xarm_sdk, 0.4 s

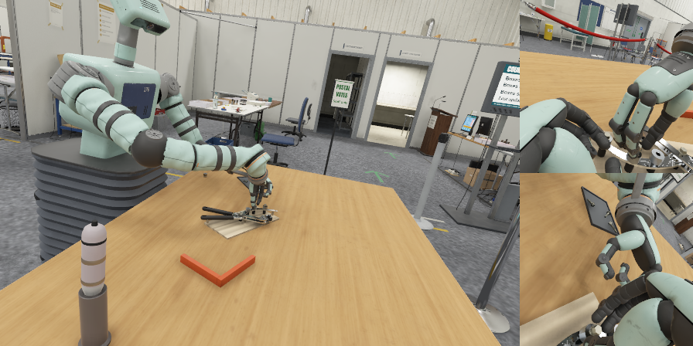R 581 -34 50, -1 -1 -100, 17 99 -1, 13, tips 13 27 104, 20 52 105, 6 52 105. L 574 16 55, -22 -84 -50, -97 26 0, 5, tips 15 -27 90, 15 -52 92, 5 -36 62. Base. Camera 739 -945 449, -16 94 -30, 97 21 14
right.set_servo_cartesian([580.9, -34.0, 49.8, -179.4, -0.3, 170.5])
right.set_gripper_position(133)
right.move_thumb(13.0, 27.0, 104.5)
right.move_index(19.8, 52.3, 105.1)
right.move_middle(5.5, 52.1, 105.0)
left.set_servo_cartesian([574.1, 16.1, 54.6, -179.7, -59.9, -105.0])
left.set_gripper_position(50)
left.move_thumb(14.7, -27.0, 90.2)
left.move_index(15.0, -52.1, 91.7)
left.move_middle(5.3, -36.5, 62.4)
base.move(0.0, 0.0, 0.0)

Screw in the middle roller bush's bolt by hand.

right.set_servo_cartesian([581.7, -32.0, 50.1, -180.1, -0.3, 199.6])
right.set_gripper_position(132)
right.move_thumb(13.1, 27.1, 104.5)
right.move_index(19.8, 51.9, 105.1)
right.move_middle(5.5, 52.1, 104.9)
left.set_servo_cartesian([574.0, 16.6, 54.6, -179.7, -60.0, -105.1])
left.set_gripper_position(45)
left.move_thumb(14.9, -27.5, 90.3)
left.move_index(15.0, -52.2, 91.7)
left.move_middle(5.3, -36.6, 62.0)
base.move(0.0, -0.1, 0.0)
